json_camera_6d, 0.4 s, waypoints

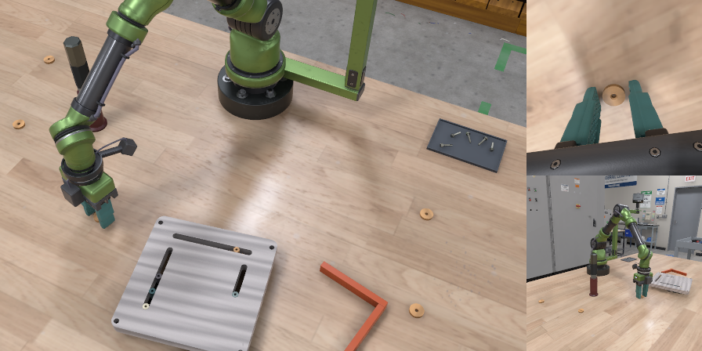R -311 72 1160, -1 63 77, 75 51 -41, 34. Camera 957, 1 -64 -77
{"arm": {"position": [-0.311, 0.072, 1.160], "rotation": [0.656, -0.580, 0.482, 0.754, 0.511, -0.412], "gripper": 0.034}}

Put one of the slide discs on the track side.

{"arm": {"position": [-0.312, 0.072, 1.160], "rotation": [0.658, -0.577, 0.484, 0.753, 0.512, -0.414], "gripper": 0.021}}
